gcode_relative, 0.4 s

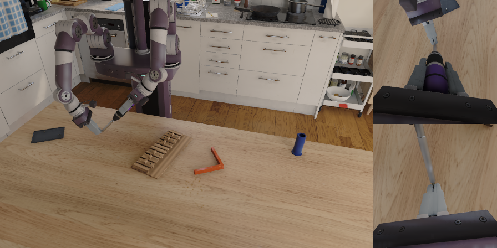R 467 -44 82, -16 45 -88, 94 34 0, 2. L 420 85 193, 24 -66 -71, -95 0 -32, 35. Base. Camera 1396 602 876, -79 -19 -58, -23 97 0

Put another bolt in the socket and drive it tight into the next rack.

T1 G91 G1 X-0.1 Y0.3 Z-0.1 A0.0 B0.0 C0.0 S0.3
T2 G91 G1 X-0.2 Y-0.1 Z0.3 A5.0 B-10.8 C-12.3 S25.6
